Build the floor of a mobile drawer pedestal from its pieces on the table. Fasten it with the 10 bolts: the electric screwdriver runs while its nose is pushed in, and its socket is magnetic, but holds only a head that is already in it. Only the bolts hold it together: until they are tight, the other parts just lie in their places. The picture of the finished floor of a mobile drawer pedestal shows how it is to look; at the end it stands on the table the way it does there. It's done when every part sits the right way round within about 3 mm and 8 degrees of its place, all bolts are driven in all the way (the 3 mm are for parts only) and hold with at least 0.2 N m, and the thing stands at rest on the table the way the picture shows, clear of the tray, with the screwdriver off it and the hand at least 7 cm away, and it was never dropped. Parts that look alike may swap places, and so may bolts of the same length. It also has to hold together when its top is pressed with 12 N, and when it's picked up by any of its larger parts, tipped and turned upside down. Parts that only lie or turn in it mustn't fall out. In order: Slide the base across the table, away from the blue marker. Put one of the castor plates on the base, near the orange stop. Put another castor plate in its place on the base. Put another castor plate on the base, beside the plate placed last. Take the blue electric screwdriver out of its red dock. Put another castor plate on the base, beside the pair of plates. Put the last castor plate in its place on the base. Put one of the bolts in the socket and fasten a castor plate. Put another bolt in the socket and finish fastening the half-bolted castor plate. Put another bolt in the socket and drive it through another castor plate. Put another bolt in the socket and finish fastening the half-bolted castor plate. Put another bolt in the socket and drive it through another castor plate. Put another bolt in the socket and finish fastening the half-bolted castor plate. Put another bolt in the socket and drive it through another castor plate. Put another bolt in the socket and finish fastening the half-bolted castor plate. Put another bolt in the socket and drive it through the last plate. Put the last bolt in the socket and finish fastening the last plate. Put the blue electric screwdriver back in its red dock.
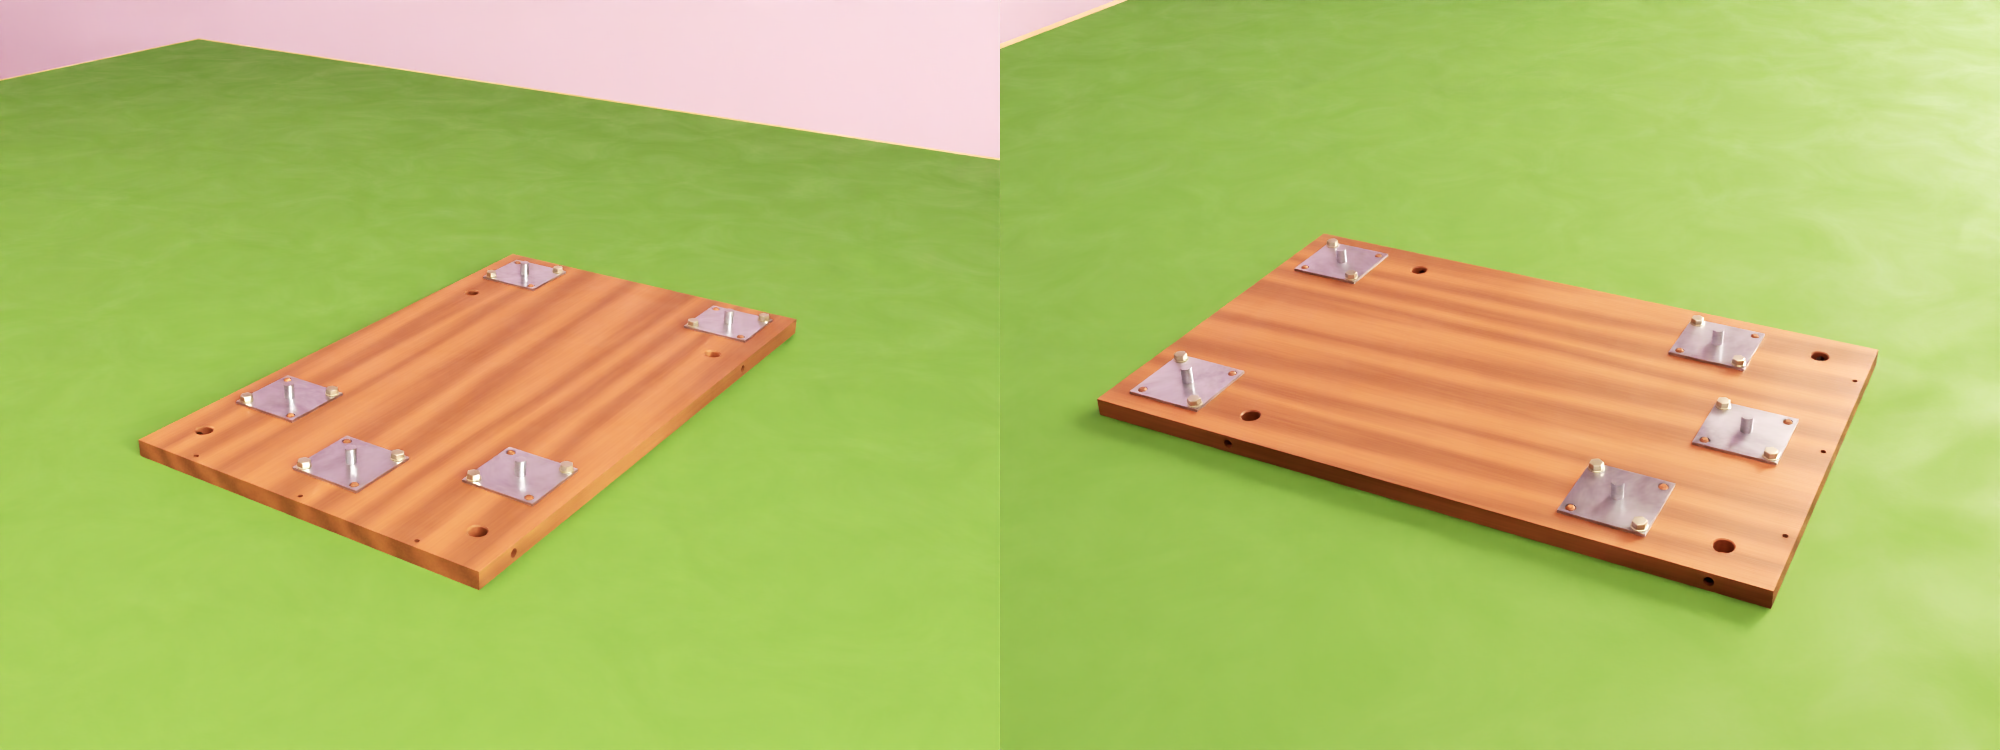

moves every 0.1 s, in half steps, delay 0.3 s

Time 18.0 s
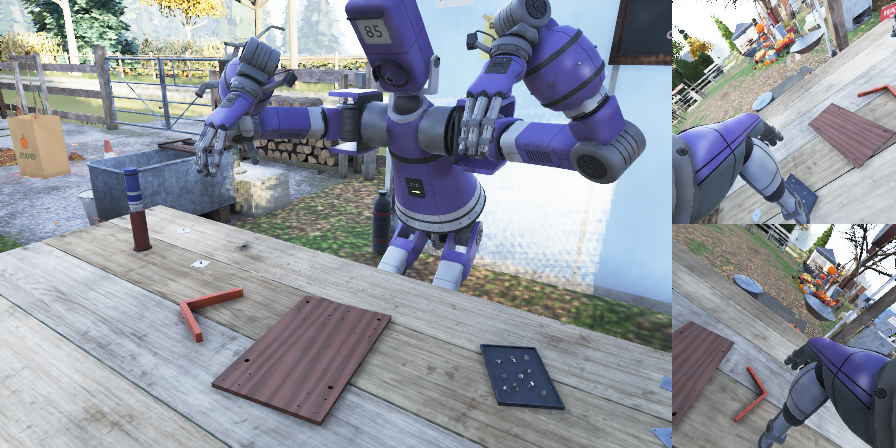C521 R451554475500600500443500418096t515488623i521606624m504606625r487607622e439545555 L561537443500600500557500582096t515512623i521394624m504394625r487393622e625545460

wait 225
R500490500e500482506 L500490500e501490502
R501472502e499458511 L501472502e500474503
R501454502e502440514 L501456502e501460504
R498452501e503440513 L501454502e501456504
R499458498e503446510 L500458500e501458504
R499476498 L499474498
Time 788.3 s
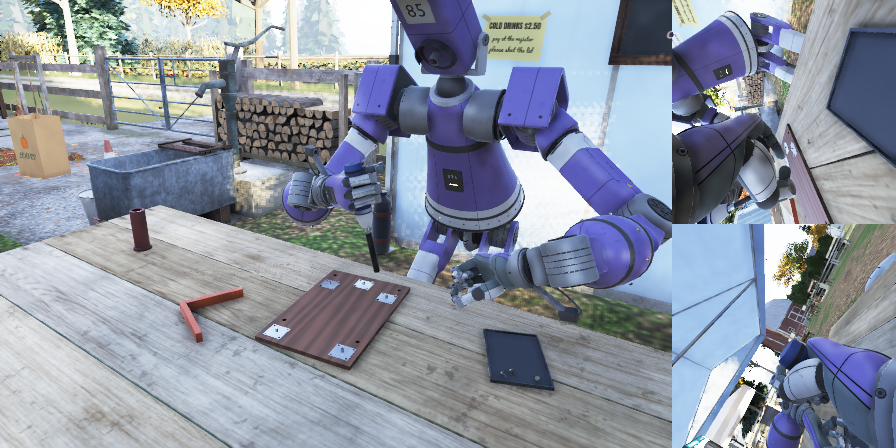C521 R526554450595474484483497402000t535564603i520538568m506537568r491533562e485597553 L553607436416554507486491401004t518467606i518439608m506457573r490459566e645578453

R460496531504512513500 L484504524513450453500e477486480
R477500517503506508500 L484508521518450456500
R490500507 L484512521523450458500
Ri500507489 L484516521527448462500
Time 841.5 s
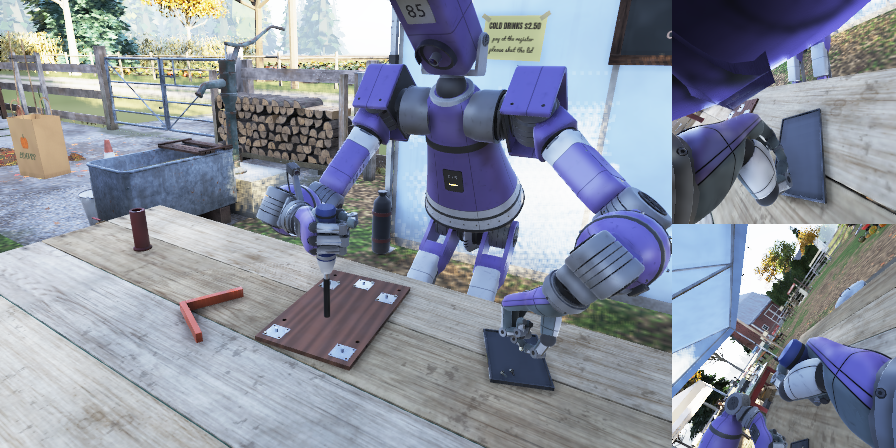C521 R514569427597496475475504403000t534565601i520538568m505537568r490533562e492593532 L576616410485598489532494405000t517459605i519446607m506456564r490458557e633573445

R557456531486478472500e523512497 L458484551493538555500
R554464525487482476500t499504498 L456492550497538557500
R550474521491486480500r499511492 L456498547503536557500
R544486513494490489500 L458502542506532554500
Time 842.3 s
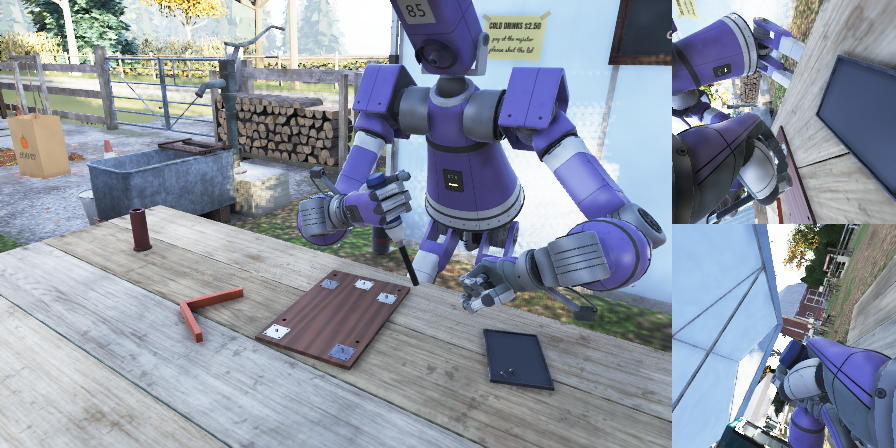C521 R536553439591460503500492400000t534565602i520538568m505537568r491533562e502600531 L555608431419559506485491402000t518459606i519446607m506456564r490458557e639583454

R520504500 L477498506501502504500
R511502500 L486498503
R507500501 L493500501
Re496500501
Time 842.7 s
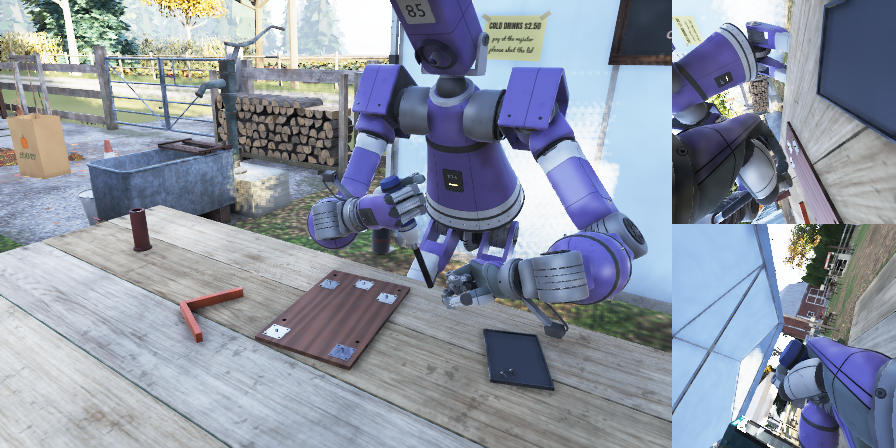C521 R541554439591459504501492400000t534565602i520538568m505537568r491533562e506602532 L548608435413547515478491403000t518459606i519446607m506456564r490458557e633588455

Le504494496
hold
hold
R500500500
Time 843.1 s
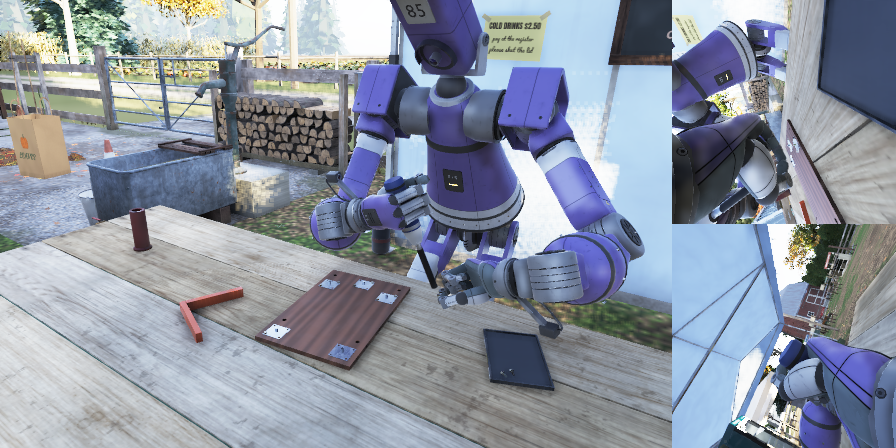C521 R543555439591459504501492400000t535565602i520538568m505537568r491533562e506602532 L546607436413547515478491403000t518459606i519446607m506456564r490458557e631588455

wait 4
Rt498505496 Li501504498
hold
Rr498510492
hold
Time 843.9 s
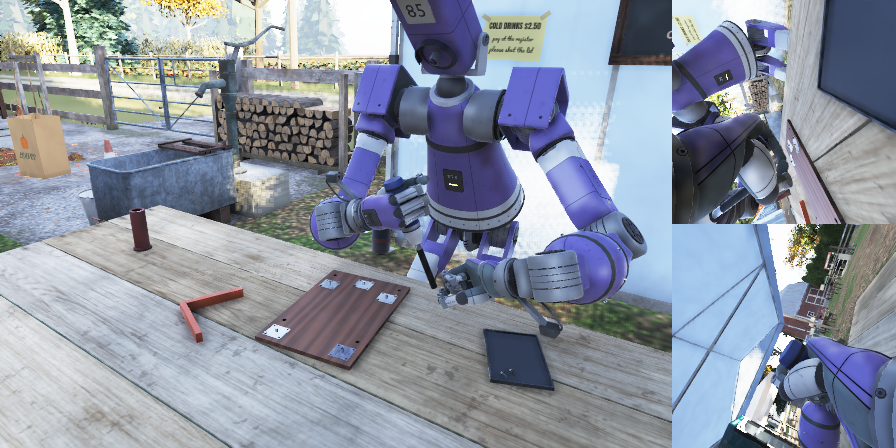C521 R543555439591459504501492400000t535565602i520538568m505537568r491533562e506602532 L546607435413547515478491403000t518459606i519446607m506456564r490458557e632587455

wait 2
Ri502506489 L499496501
L496492501
Rt499504497r499511492 L493490501
Rt499502499 L493490501
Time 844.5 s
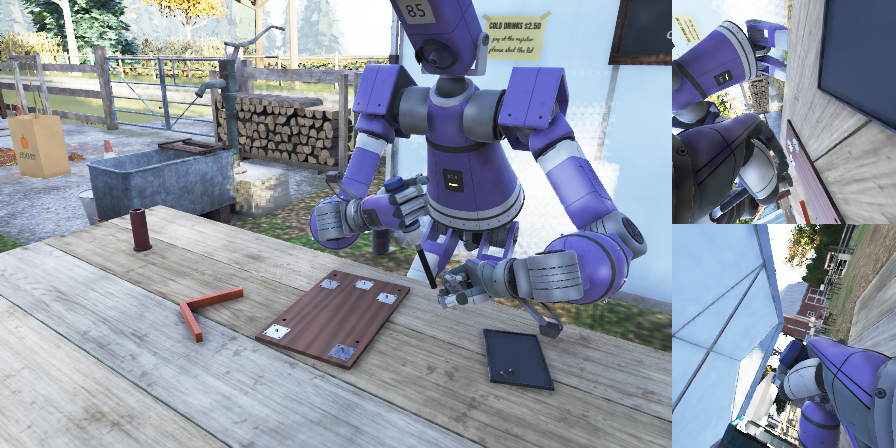C521 R543555439591459504501492400000t534566601i520538568m505537568r490533562e506602532 L546607435413547515478491403000t518459606i519447607m506456564r490458557e632587455

Rt500501500 L496488501t500498499
Rt500500501 L499490501
Rt500501500r500511492 L500494503
Ri501507489
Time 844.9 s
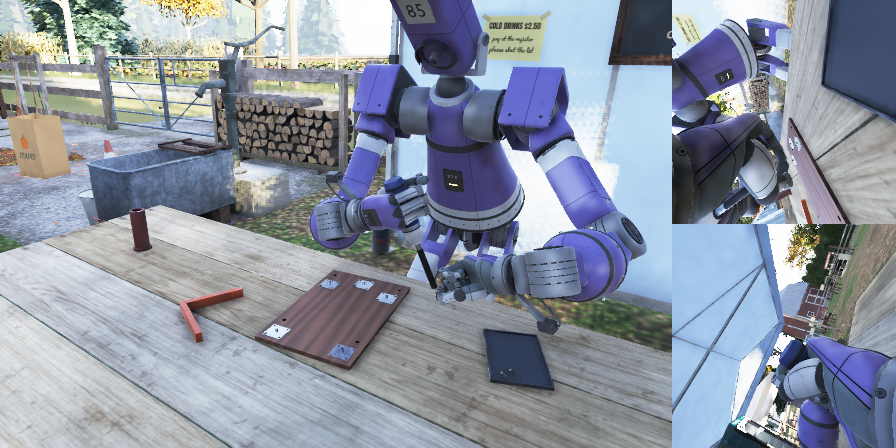C521 R543555439591459504501492400000t534565601i520538568m505537568r490533562e506602532 L545606436413547515478491403000t518459606i519447607m506456564r490458557e631587454

L500498503
L499496501
Rt499502498 L499496501
L500496503
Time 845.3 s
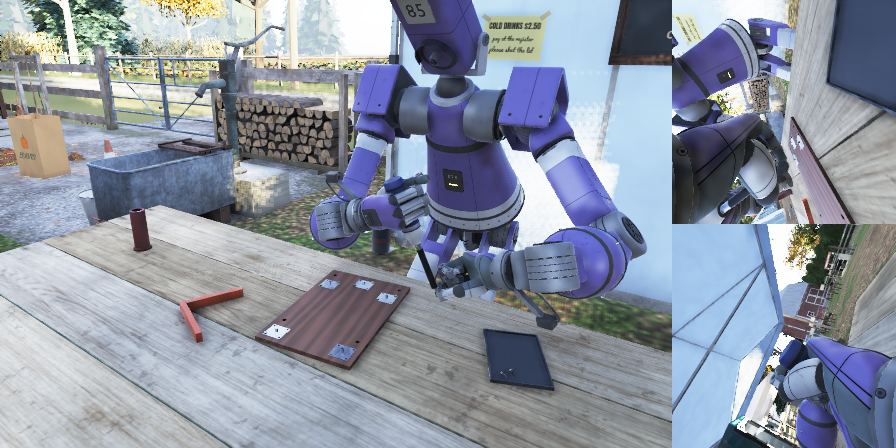C521 R543555439591459504501492400000t535564603i521538568m505537568r491533562e506602532 L545604436413547515478491403000t518459606i519447607m506456564r490458557e631587454

Rt498503498i500507489 L500496503
Rm500507490 L500498500
hold
Rr499510491 Li500503497
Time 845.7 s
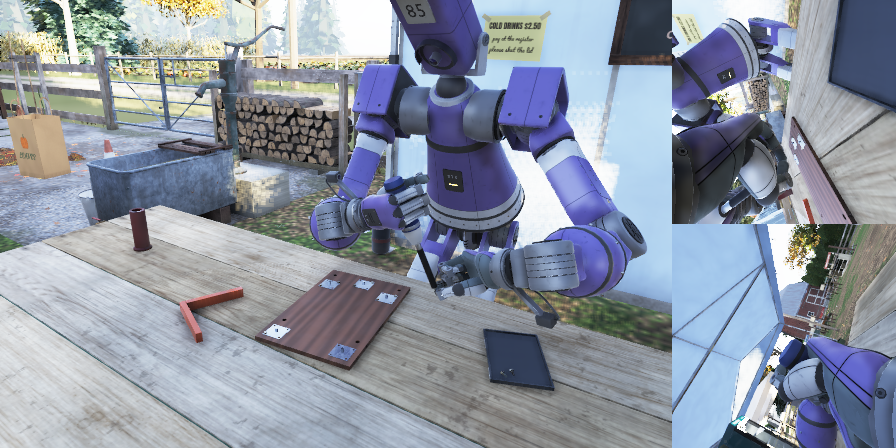C521 R543554439591459504501492400000t535564602i520538568m505537568r491533562e506602532 L545603436413547515478491403000t518460606i519447607m506456564r490458557e631587454

Rt499503498 L500500500
hold
hold
hold
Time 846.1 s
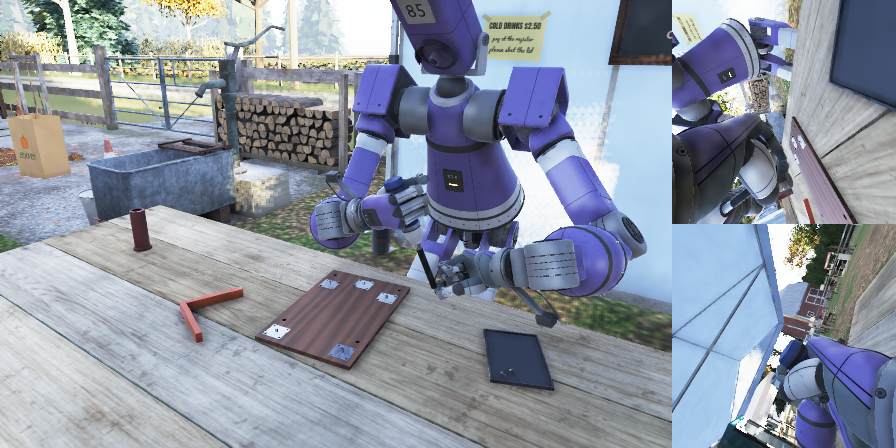C521 R543555439591459504501492400000t534564602i520538568m505537568r491533562e506602532 L545603436413547515478491403000t518460606i519447607m506456564r490458557e631587454

Rt499504498
L499500499t500496499i501505497
Ri501507489r498511492 L496500499t500496498i501506496
L494498497m500499499r500499499
L493496499t500495498
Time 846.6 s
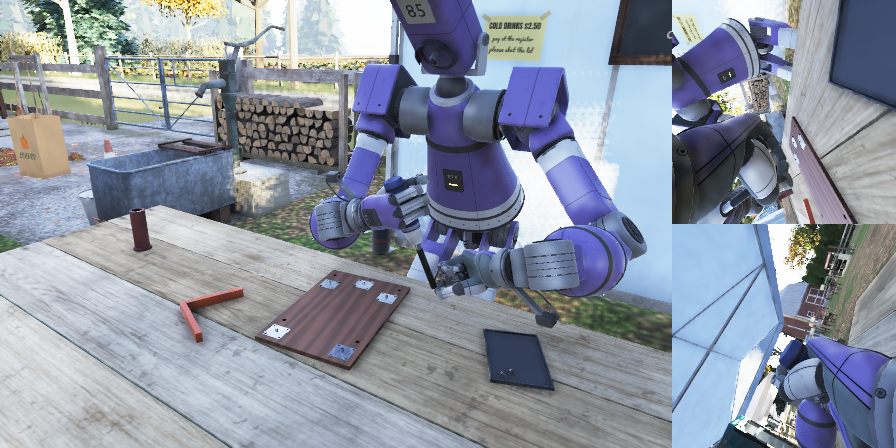C521 R543555439591459504501492400000t534565602i520538568m505537568r491533562e506602532 L545603436413547515478491403000t518459606i519446607m506456564r490458557e631587454

L493494499
L494492500
Rt499504497r499511492 L494492500t499496498
Ri502506489 L492490500
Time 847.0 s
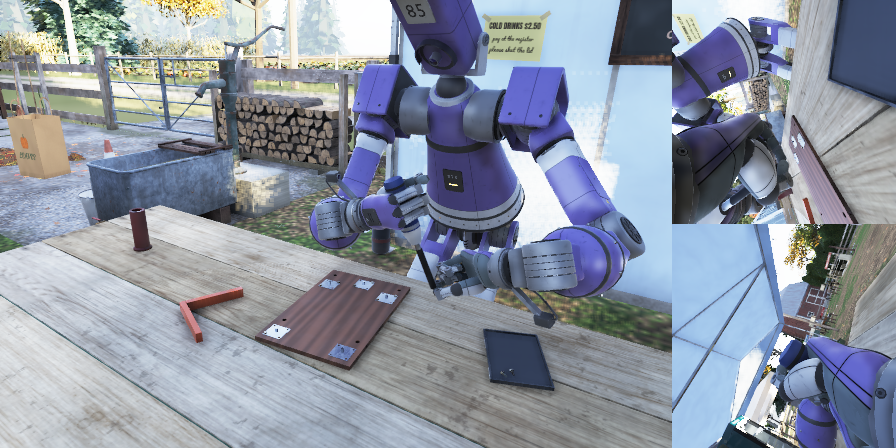C521 R543554439591460504501492400000t534565602i520538568m505537568r490533562e506602532 L544603436413547515478491403000t519459606i519446607m506455563r490457556e630587454

L492488500
L492488500
Rt499502499r499511492 L493490501
Rt500501500 L494490500
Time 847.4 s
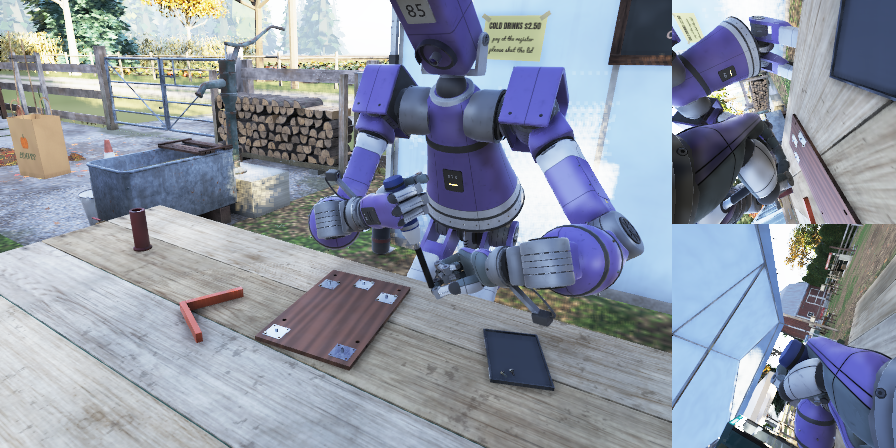C521 R543554439592460504500492400000t534565602i520538568m505537568r490533562e506601532 L543602436413547515478491403000t519459606i519446607m506455563r490457556e629587453

L494490500
Lt498497498i501503499
Rt499501499i501507489m500508491r499511492 L496496501t499497498i500501501m500501502r500501501
Lt499496498r500501502
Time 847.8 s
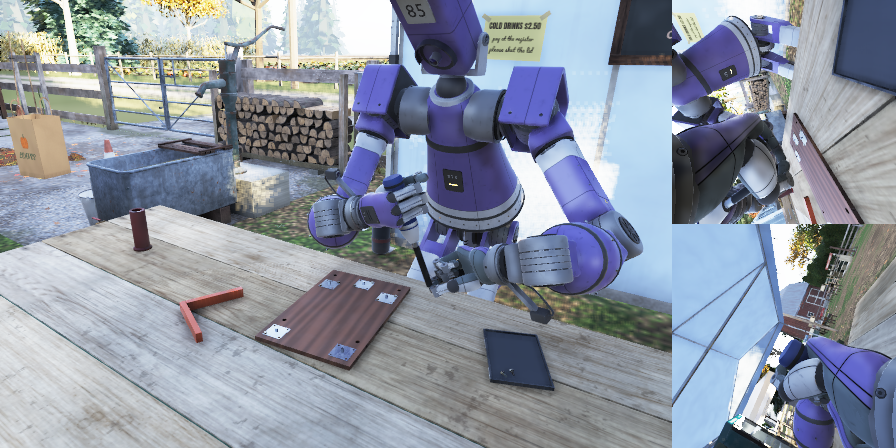C521 R543554439592462504500492400000t535564603i520538568m506537567r491533562e505601532 L542601436413547515478491403000t520459606i519448605m506455563r490457556e629586453

Ri500507489 L496494501t499496497i500502500
Lt499495497i500503499
Li501504499m500500499r500499499
Rt499502499
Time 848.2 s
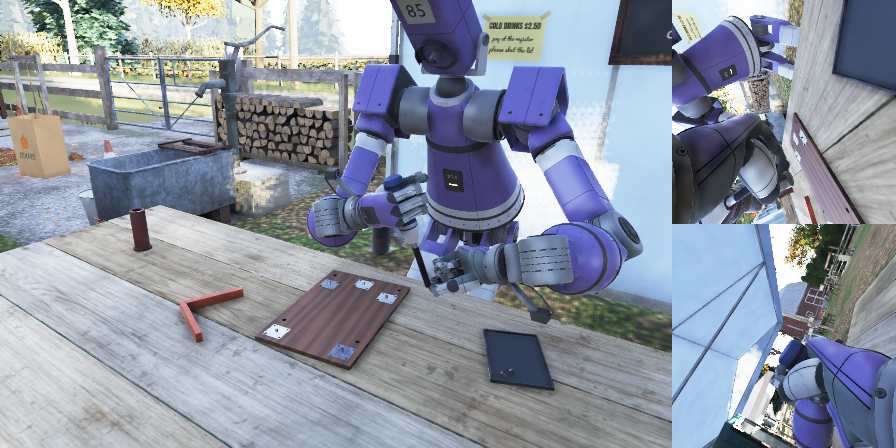C521 R543554439592462503500492400000t535564603i520538568m506537568r491533562e505601532 L542601436413547515478491403000t519459606i519448606m506456564r490458557e629586453

Lm500499499
Lt499495497r500500499
Rt499503499
Lm500500499
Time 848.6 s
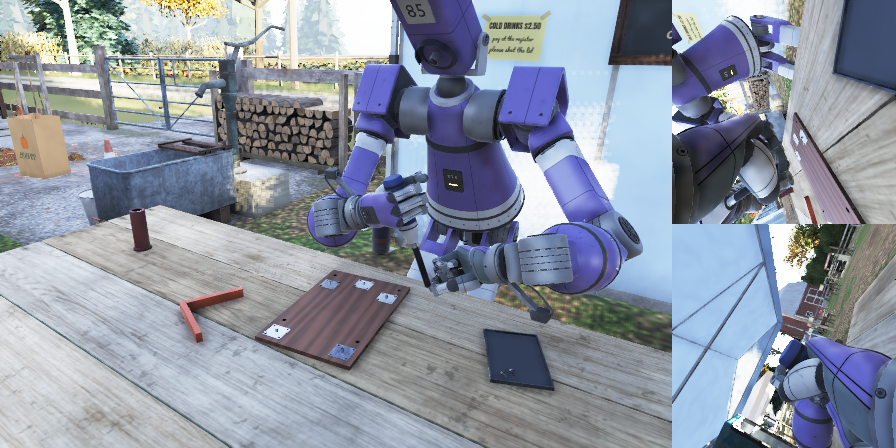C521 R543554439592462503500492400000t535564602i520538568m506537568r491533562e505601532 L542601436413547515478491403000t520458606i520448606m506456564r490457557e629586453

Rt499503498 Lt498495498
L501500501t498496498i499502499
Rr499511493 L507504501t498497498
Rt499503498 L510510501t498497499i499502500m500500501r500500501
L510512501t499498499m500500502
L510512501i500501500m500501503r500501502
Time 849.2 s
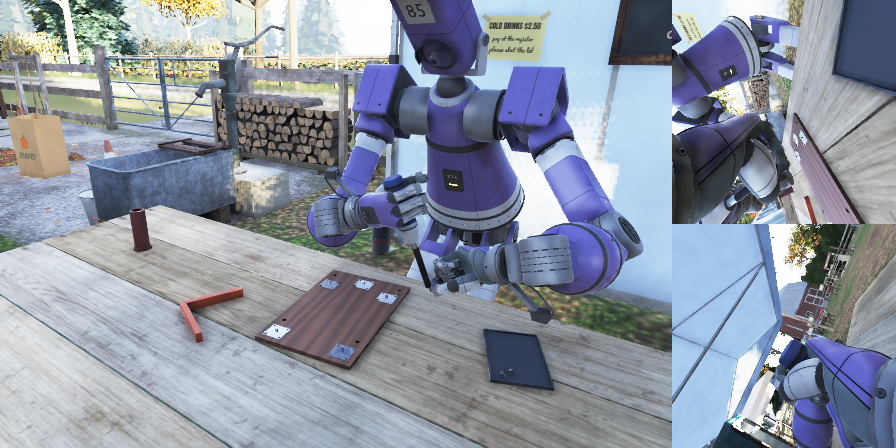C521 R543554439592462503501493400000t535565602i520538568m506537568r491533562e505601532 L543602436413547515478491403000t519458606i520448607m506455562r490457556e629586453

Rt499504498 L508512500i500502499r500501502
L508514500m500501502r500501502
Ri501506489 L508516500m500500502
L510512499r500500501
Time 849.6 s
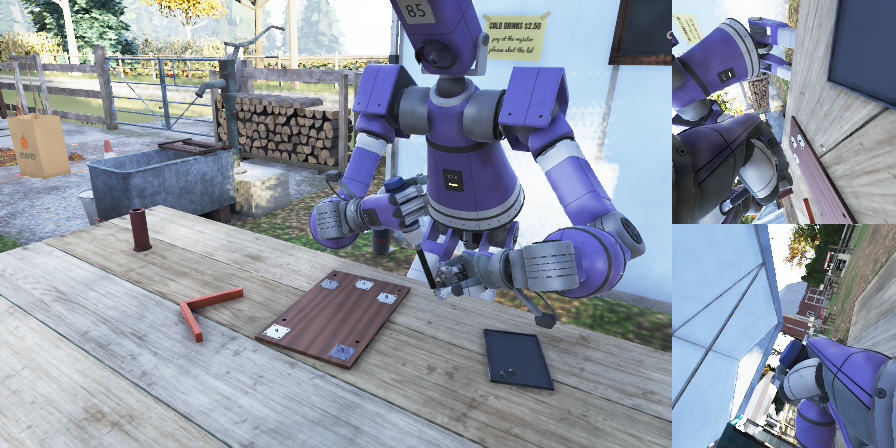C521 R543555439591460504501492400000t535565602i520538568m506537568r491534562e506602532 L545604436413546515478491403000t518458606i519448607m506456565r490457557e631587454

Rt498504497 L511508497
L516504496m500500501r500500501
Rr500511492 L518502496m500500501
L514500497r500501501
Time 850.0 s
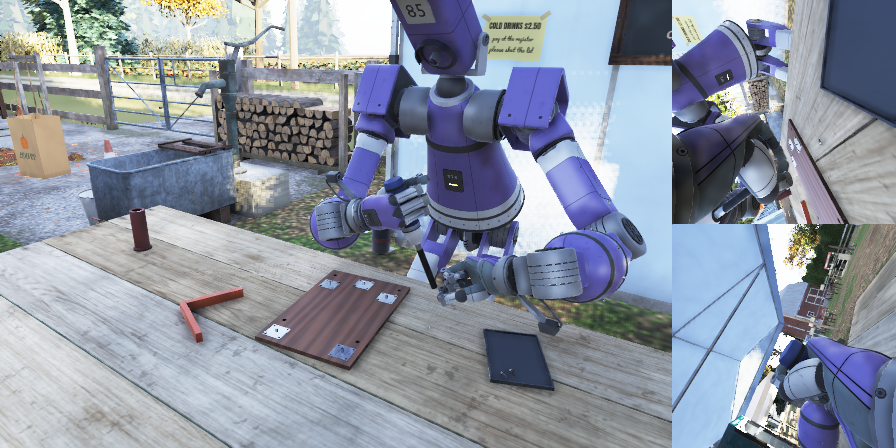C521 R543555439591459504501492400000t535565602i520538568m506537568r491534562e506602532 L547607436413547515478491403000t518458606i519448607m506456567r490458559e632588455

L506500500i500501500
Rr499510491
hold
hold
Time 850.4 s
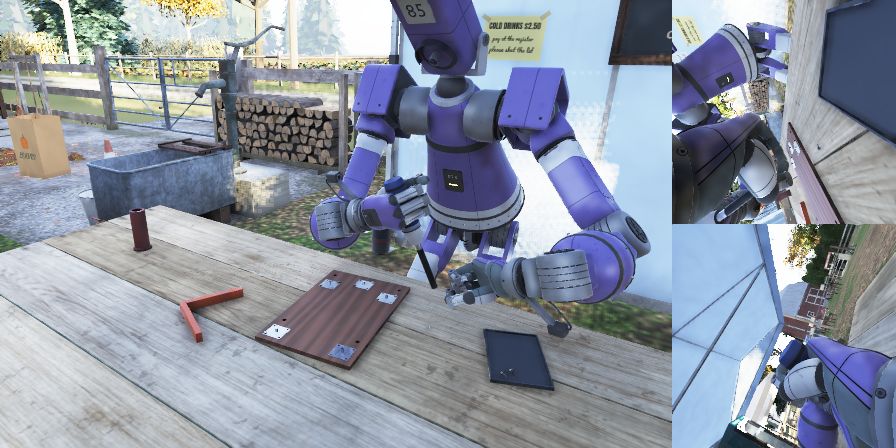C521 R543555439591459504501492400000t534565602i520538568m506537568r491534562e506602532 L550607435413546515478491403000t518458606i519448607m507456567r490459560e634587455

Ri502506489 Lm500500501
hold
Rm499507490
Rt500501499
Rt500501500
Rt500501500m500507490
Ri501507489
hold
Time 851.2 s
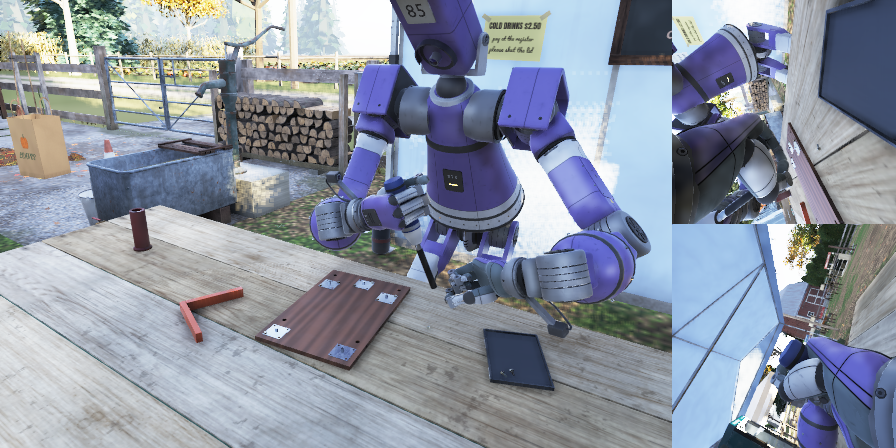C521 R543555439591459504501492400000t535564602i521538568m505537568r491533562e506602532 L549607435413547515478491403000t518458606i519448607m507456568r490459560e634587455

hold
hold
Rt499502498
Ri500507489r498511492
hold
Rt498503498
hold
hold
hold
Rr500511492
hold
Rt499503498i501507489m501507491
Rt499504498
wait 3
Ri502506489
hold
hold
Rt500502499
Rt500501499m500507490
hold
Rt499501499i501507489r498510492
Rm499507491
hold
hold
Rt499502499i500507489
hold
Rt499503499
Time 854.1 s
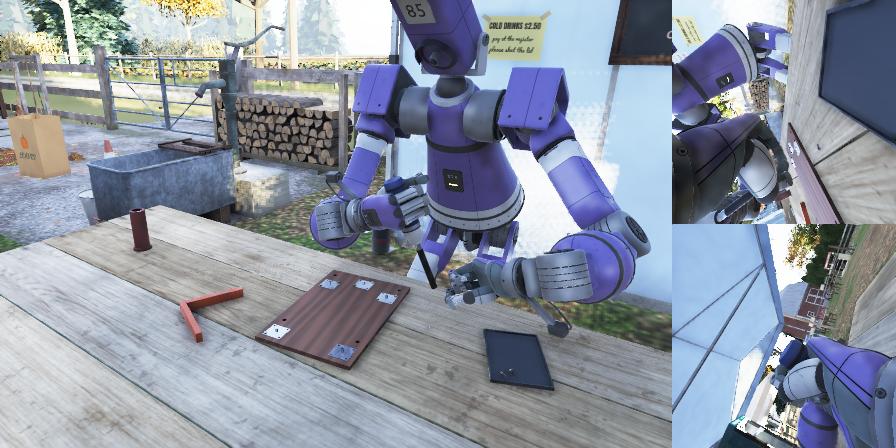C521 R543555439591459504501492400000t535564602i520538568m505537568r490533562e506602532 L549607435413547515478491403000t518458606i519448607m507456568r490459560e634587455

Rr500511492
hold
hold
Rt499503498m501507490
Ri501507489
Rt499504498
hold
Rt498504497
Rr499510491
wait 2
Ri502506489
Rm500507491
hold
Rt500502499
Rt500501500
Rr499511492
Ri501507489m499507491
Rt499501499
hold
Rt499502499
hold
Rt499503499
Rt499503498i500507489
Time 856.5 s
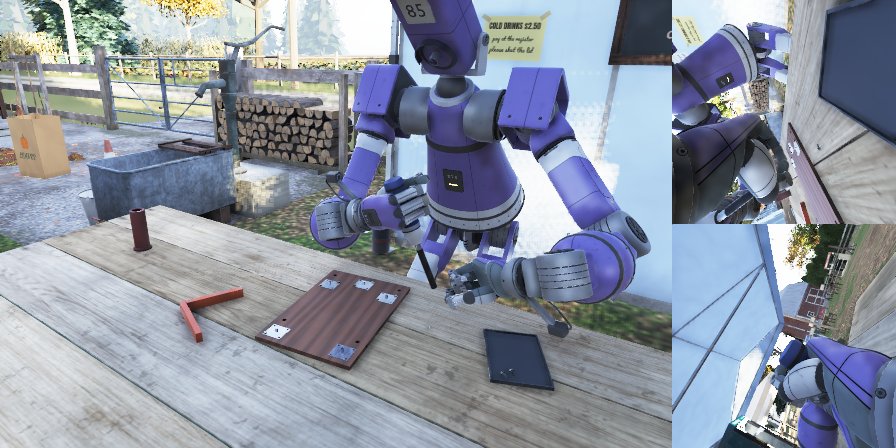C521 R543555439591459504501492400000t535564602i520538568m505537568r491533562e506602532 L549607435413547515478491403000t518458606i519448607m507456568r490459560e634587455

Rm500507491
hold
Rt499503498
hold
hold
Rt499504498m501507491
Ri501507489
Rt498504497
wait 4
Rm500507491
hold
hold
Ri502506489
hold
Rt499504498
Rt500502499
Rt500501500
Rm499507491
Rt499501500i501507489
hold
hold
Rt499502499
Rt499502498
hold
Rt499503498
Ri500507489m500507490
hold
hold
Rt498503498
Rm501507491
hold
hold
Rt499504498i501507489
hold
hold
hold
R499498501
R497498503 Lt500501499i500499500m500500502r500500502
R489498509501504504500m500507491e479496513 L503500500t499503500i499497500m500500505r500501504
R476496518503508508500t499504497i502506489 L507500499t499509501i499491501m500500505r500501505
R459494530503512514500e439492544 L510500499499498499500t499508500i499492500m500501503
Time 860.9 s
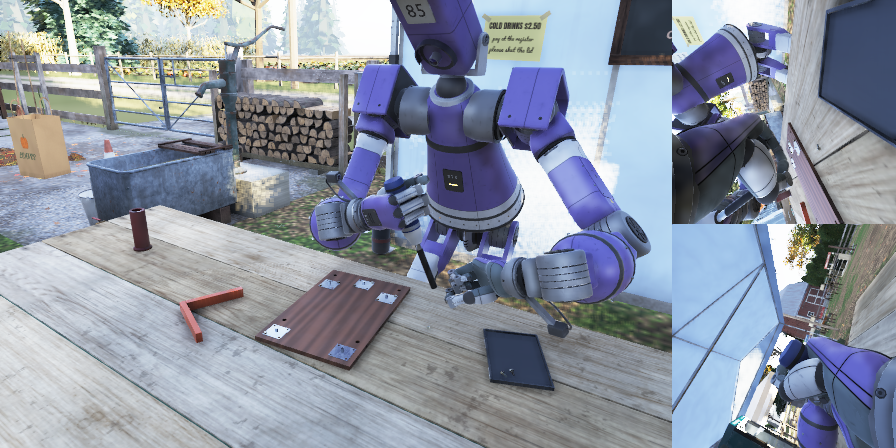C521 R543555439591459504501492400000t534565602i520538568m506537568r491533562e506602532 L549607435413547515478491403000t518458606i519448607m507456568r490459560e634587455

R441494543506516520500 L513498501499494496500t500506500m500500502r500500502
R428492552507520521500t500502499 L511496503497488489500
R422490561507522524500t500501500 L506496506499478479500
R422492564509522525500m499507490e422464592 L500496508499468470500
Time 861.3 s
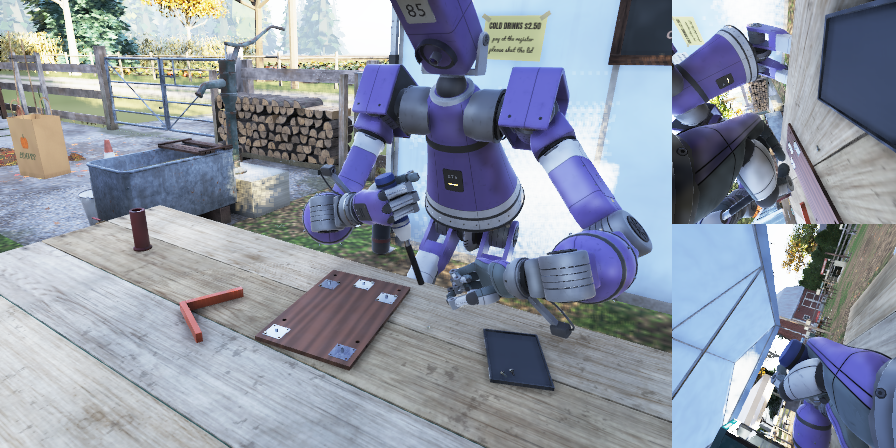C521 R538554443593464498496494400000t534565602i520538568m506537568r491533562e499601537 L551607435413547515479491403001t517465607i518441608m507457573r490460565e635587455

R427492560509522525500i501507489 L493496513499462462500
R431492555507522524500t499501499 L489496514500456458500
R446494543504516518500 L486496511504454459500
R459496533506512514500t499502499 L486498511508450458500
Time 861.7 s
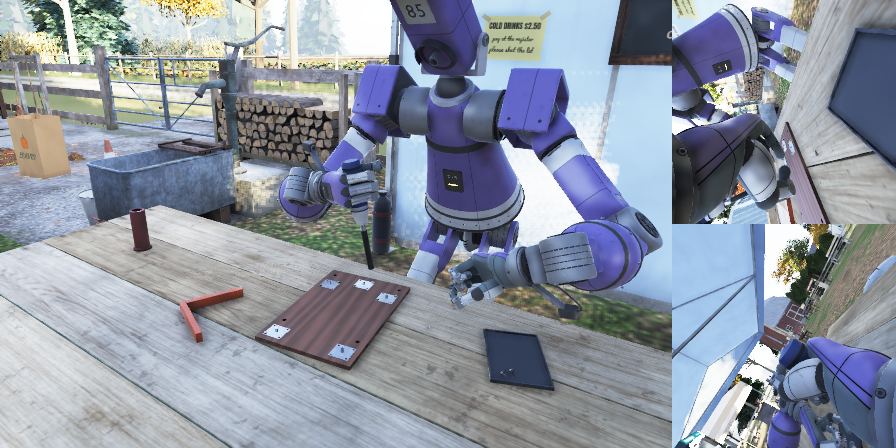C521 R523554454596480482481498402000t535564603i520538568m506537568r491533562e483596554 L552607435419559502492492401004t518467606i518439607m507457574r490460566e641586456

R476496518503506508500 L484502510515450459500
R489498509501502504500t499503498 L483506511518450462500
R496498501i500507489m500507491 L484510510521450465500
Rt498503498 L484510507524450467500
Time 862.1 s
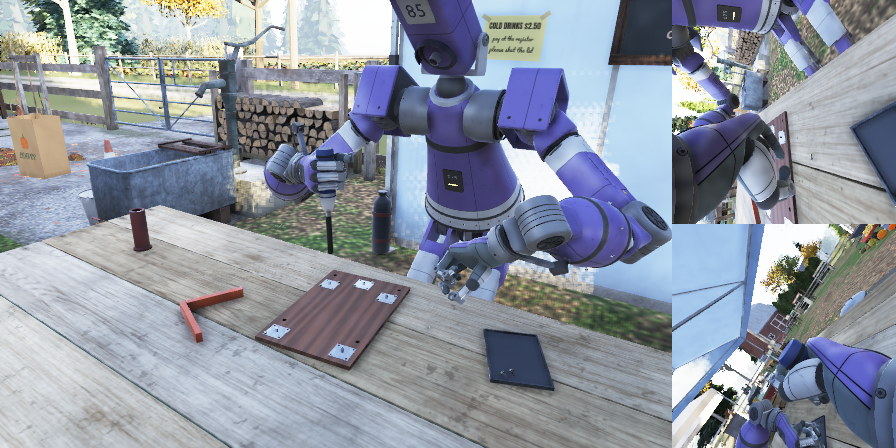C521 R511553463595494469469499405000t535564603i520538568m505537568r491533562e474589569 L550607437444581480522491403004t518467606i518439607m507457574r490460566e642582454

L486512506527448473500
L486516506527448476500
Rt499503498 L486518506528448480500
Rt499504498m501507490 L489516506527450484500
